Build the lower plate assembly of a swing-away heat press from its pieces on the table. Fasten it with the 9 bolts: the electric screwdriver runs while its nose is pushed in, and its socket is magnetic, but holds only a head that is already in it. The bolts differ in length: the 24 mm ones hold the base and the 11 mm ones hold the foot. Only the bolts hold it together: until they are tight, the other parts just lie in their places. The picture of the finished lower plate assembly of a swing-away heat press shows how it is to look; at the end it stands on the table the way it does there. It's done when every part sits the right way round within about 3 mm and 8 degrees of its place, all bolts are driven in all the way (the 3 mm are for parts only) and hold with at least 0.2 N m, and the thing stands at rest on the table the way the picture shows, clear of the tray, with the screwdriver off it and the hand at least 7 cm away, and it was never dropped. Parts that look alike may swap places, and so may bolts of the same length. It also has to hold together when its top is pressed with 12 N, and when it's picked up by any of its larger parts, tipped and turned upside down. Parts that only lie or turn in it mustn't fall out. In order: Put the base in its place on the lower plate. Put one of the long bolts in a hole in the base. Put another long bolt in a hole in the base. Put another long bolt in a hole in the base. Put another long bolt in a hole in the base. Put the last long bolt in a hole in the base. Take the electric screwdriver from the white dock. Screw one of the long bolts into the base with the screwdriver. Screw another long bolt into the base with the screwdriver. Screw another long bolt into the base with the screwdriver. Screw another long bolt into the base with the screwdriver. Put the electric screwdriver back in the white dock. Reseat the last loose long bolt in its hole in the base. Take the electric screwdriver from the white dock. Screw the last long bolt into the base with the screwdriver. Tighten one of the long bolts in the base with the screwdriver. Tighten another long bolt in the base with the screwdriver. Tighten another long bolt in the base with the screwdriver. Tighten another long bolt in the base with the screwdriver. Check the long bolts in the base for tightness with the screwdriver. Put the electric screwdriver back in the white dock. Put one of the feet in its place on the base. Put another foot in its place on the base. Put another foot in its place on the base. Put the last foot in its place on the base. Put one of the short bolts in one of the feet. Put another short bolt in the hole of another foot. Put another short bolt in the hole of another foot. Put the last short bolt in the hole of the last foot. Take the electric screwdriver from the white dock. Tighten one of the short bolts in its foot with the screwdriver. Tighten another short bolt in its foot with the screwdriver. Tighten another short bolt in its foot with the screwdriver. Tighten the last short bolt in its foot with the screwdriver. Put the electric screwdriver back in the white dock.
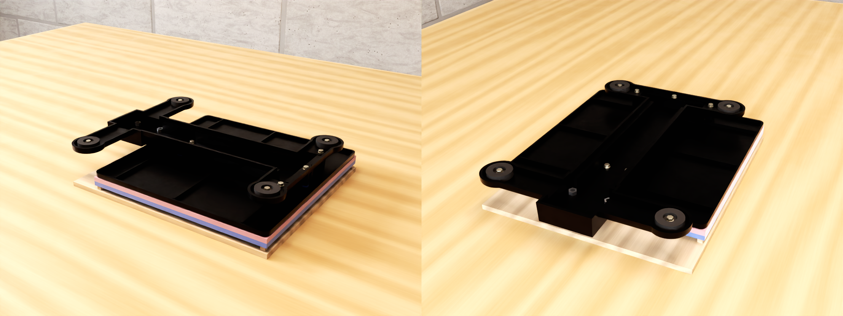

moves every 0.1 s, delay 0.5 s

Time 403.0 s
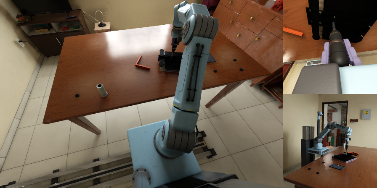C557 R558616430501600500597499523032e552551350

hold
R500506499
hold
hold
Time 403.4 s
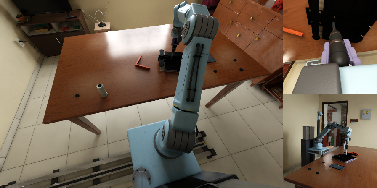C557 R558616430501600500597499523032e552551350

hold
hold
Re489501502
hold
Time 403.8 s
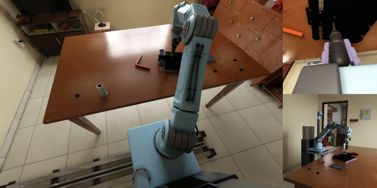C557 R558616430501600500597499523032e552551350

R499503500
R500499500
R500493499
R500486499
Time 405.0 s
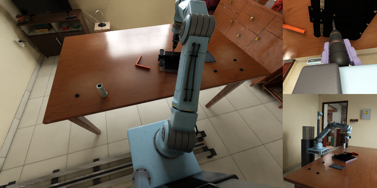C558 R558608430500600499597500523032e549550349

hold
hold
hold
hold
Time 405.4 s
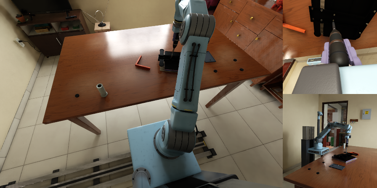C558 R558607430500600499597500523032e549550349

R500495500
R500489500
R500481500
R500475500
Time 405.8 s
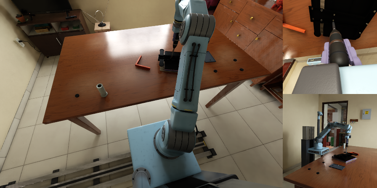C558 R558607430500600499597500523032e549550349

R500478500
R500486500
R500493500
R500496500
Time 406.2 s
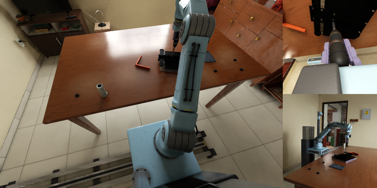C558 R558603430500600499597500523032e548550349

hold
hold
hold
hold
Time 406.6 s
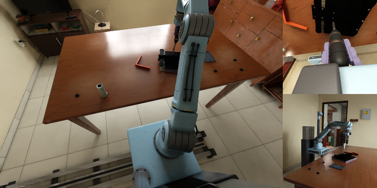C558 R558596430500600499597500523032e548550349

hold
B500496500
B500486500
R501499500 B500472500
B500459500
B500449500
B500443500
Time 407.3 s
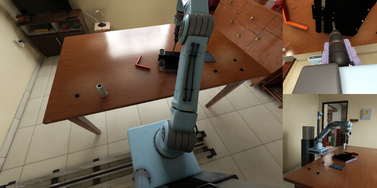C558 R558596430500600499597500523032e548550349

B500442500
B500446500
B500453500
B500463500
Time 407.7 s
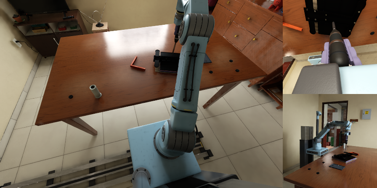C558 R558596430500600499597500523032e548550349

B500477500
hold
hold
hold
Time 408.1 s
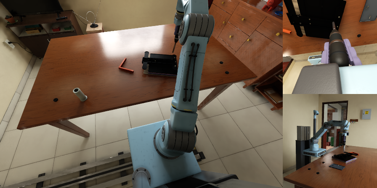C558 R558596430500600499597500523032e548550349

hold
hold
hold
hold
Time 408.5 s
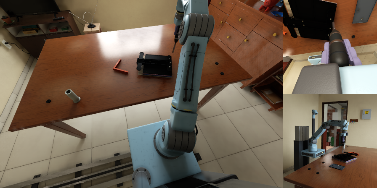C558 R558596430500600499597500523032e548550349

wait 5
R499501500
R498507499
R497515498
R495523498
R495525498501500501500
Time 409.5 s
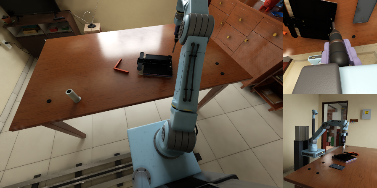C558 R558596430500600499597500523032e548550349

R497519499
R500510499
R500504500
R500501500
